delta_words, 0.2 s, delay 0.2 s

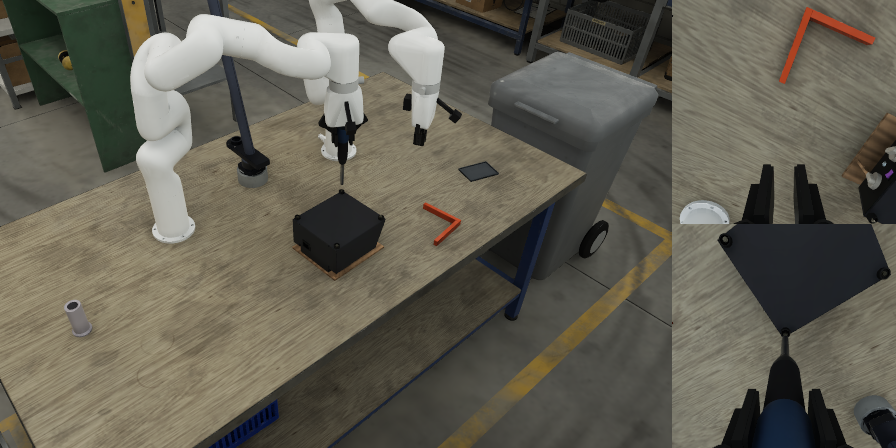R 30 864 1378, 1 100 1, -98 1 -19, 34. L 257 913 1464, 1 100 -2, -34 -1 -94, 14. Camera 1172, 1 65 76, 100 -1 0

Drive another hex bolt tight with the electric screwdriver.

R left 2 down 15 away 1 tipaway 0 close 34 L right 0 tipaway 0
